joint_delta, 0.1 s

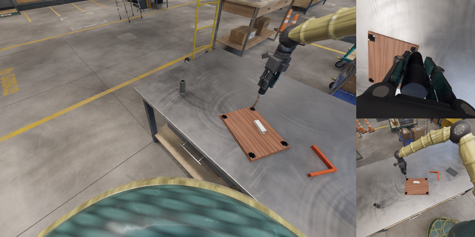R joints 131 28 24 85 -43 -61 -8, 837 -326 191, -4 0 -100, 48 -88 -2, 34. Torso joints 579. Camera 126 14 663, 63 12 -77, 19 -98 0

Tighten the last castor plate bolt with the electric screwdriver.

R499500501500502499500466
